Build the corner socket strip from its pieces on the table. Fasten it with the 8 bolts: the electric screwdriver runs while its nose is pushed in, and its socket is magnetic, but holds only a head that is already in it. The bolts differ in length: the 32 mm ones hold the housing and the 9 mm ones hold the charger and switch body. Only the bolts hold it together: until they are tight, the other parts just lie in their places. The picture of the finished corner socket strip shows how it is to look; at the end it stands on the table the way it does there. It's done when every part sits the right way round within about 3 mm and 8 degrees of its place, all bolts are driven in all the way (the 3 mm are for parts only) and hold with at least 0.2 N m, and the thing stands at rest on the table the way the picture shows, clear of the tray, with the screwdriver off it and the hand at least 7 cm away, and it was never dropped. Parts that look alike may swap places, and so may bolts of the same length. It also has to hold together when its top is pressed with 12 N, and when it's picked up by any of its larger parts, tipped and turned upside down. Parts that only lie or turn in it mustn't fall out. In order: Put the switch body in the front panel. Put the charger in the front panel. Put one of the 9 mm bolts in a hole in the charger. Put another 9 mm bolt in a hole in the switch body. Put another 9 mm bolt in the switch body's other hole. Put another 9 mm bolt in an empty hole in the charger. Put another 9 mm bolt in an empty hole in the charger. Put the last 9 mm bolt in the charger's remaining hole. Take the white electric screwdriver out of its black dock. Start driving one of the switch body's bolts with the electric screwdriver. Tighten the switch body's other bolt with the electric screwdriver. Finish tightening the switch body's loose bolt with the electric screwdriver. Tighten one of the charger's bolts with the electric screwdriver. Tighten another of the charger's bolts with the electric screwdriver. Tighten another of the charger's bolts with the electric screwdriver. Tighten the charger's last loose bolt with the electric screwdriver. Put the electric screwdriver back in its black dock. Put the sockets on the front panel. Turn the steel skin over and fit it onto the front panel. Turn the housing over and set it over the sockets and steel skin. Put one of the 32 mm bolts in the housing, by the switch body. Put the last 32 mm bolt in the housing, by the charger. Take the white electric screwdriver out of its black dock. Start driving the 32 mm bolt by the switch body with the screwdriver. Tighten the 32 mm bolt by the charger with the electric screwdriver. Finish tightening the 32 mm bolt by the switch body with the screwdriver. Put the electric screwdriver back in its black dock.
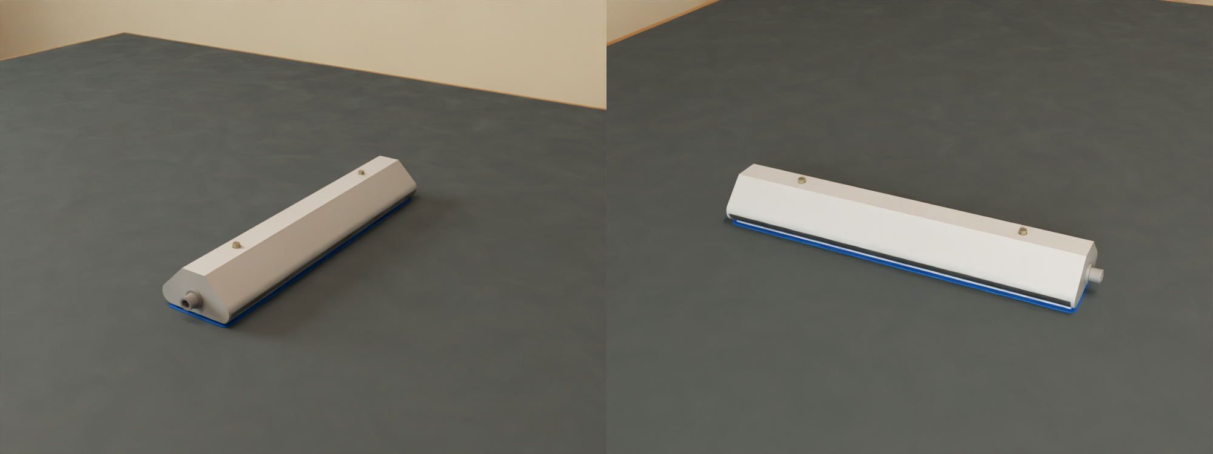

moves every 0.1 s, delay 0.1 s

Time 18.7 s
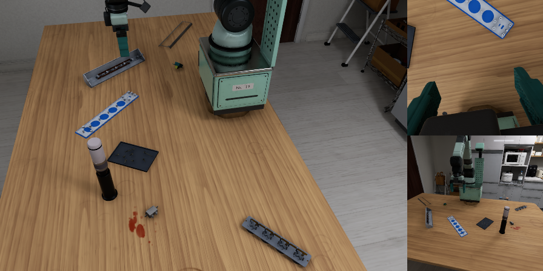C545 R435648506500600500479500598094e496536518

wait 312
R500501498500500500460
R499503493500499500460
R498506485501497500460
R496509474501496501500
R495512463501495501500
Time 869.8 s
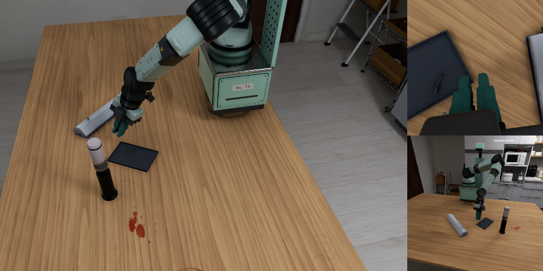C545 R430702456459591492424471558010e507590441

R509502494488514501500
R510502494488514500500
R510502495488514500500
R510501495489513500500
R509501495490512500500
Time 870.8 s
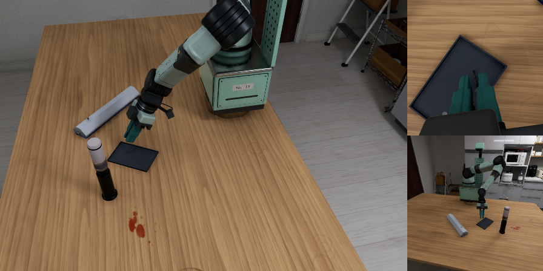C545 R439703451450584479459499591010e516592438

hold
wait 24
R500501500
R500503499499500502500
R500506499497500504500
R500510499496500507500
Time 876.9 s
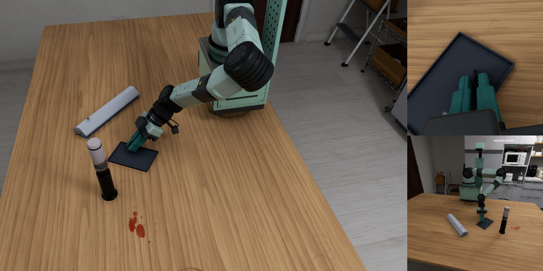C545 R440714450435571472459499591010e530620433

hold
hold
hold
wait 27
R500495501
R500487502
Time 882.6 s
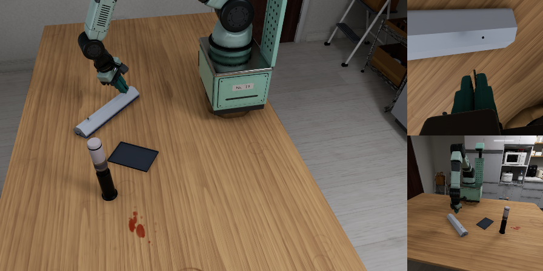C545 R428695510532593519532471590006e452572511

R495498511487508489500
R494498513487507489500
R493499513486506490500
R492499513485506491500
R491499511485506492500
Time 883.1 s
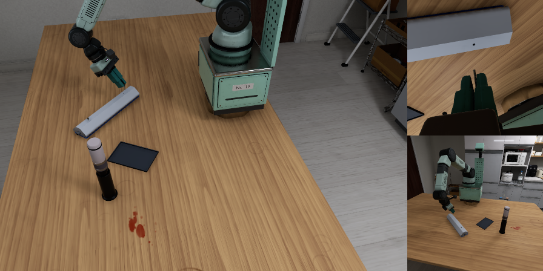C545 R425694517551586491540486591006e446580531

R492502511486506493500
R493506511488505494500
R495511507492503496500
R498515502
R500513500499500499500
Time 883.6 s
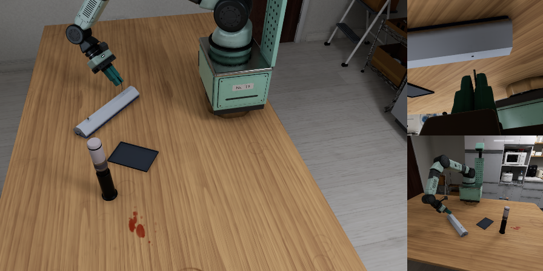C545 R421697521558576469546501589006e443593546

R500506500
hold
hold
R500500500
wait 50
R500502500
R501504501
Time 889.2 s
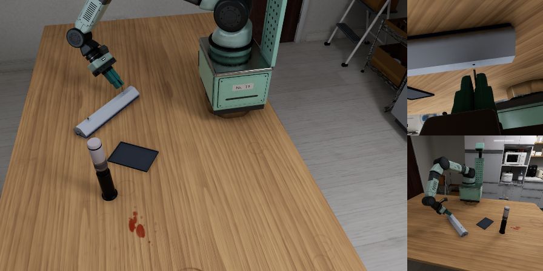C545 R421700521558575469546501589006e442596546

R501504501
hold
hold
hold
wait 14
R500502500
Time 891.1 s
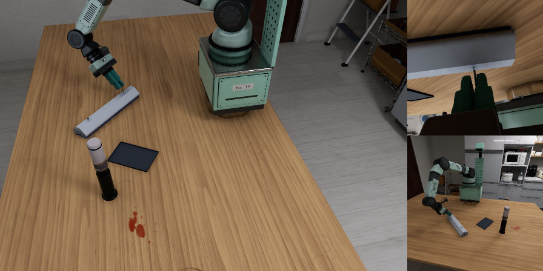C545 R422701522558575469546501589006e442597546

R500503500
R500504500
R500503500
hold
hold
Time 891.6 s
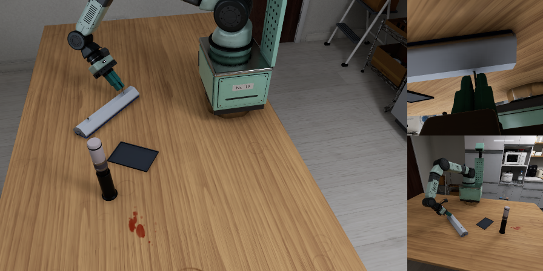C545 R421702522558575469546501589006e442598546

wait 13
R500501500
R500502500
R500503500
R500504500
R500505500
R500505500
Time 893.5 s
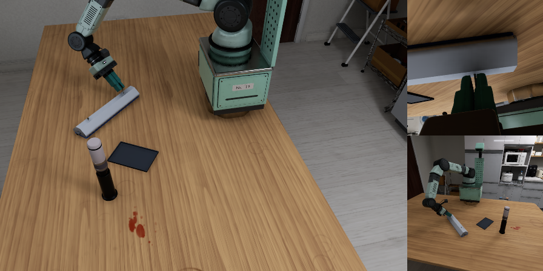C545 R422704522558575469546501589006e442599546

R500504500
R500503500
R500503500
hold
R500501500
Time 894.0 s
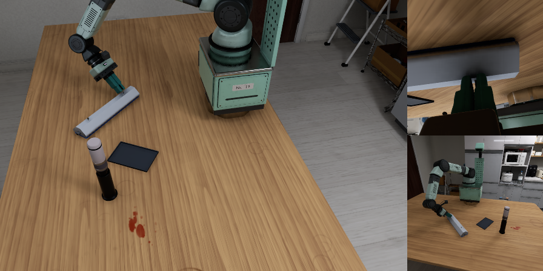C545 R422706522558575469546501589006e441600546

hold
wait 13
R501500500500500500514
R501500500500500500505
hold
hold
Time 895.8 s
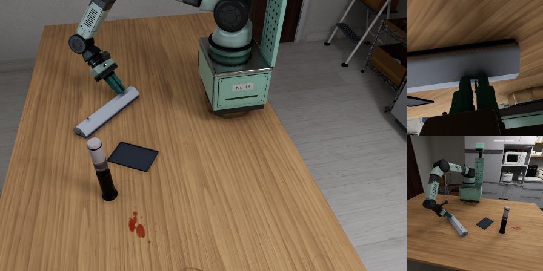C545 R422706522558575469546501589012e441600546

hold
hold
hold
hold
hold
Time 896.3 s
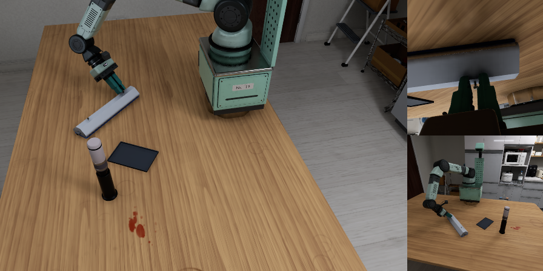C545 R422706522558575469546501589011e441600546

hold
hold
hold
hold
hold
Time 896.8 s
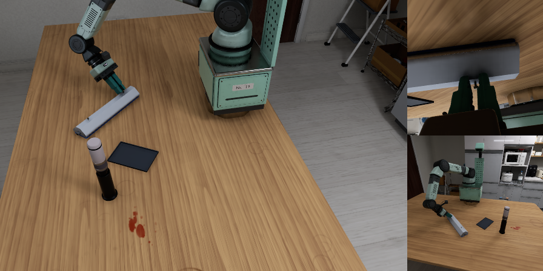C545 R422706522558575469546501589011e441600546

hold
hold
hold
hold
hold
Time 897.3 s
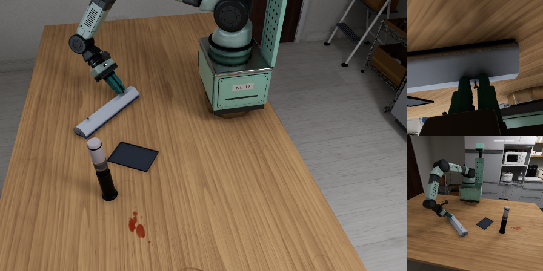C545 R422706522558575469546501589011e441600546

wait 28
R500497500
R500489499
R498482493501500501540
R494479482502501503540
R492477471502501505540
R491475463503501506539
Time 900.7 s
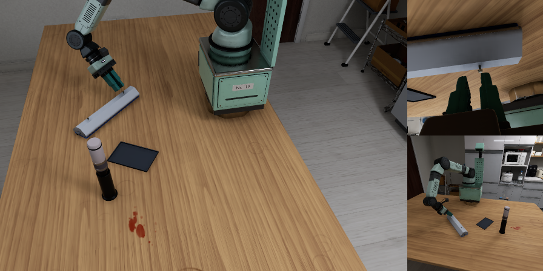C545 R421700518556577470547500588023e442595544

R490476459504501506500
R489477459504501506500
R490477460504501507500
R490477460504501507500
R492477459504501507500
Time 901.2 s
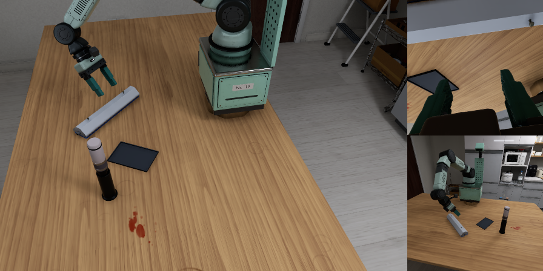C545 R415687497546585475548500588062e445582530

R493476458504501507500
R496476456504501507500
R497479457503501507500
R499480455503501507500
R501481453504501506500
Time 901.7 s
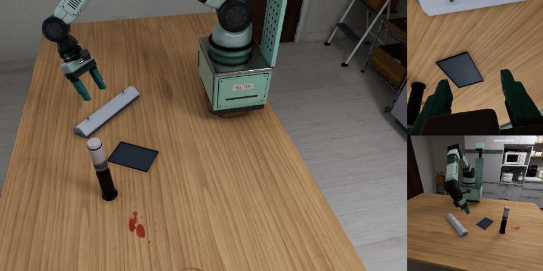C545 R412674474534592481550500587062e451573514

R504482451504501506500
R507484455504501507500
R509484455503501507500
R509483454503501507500
R510483455504501507500
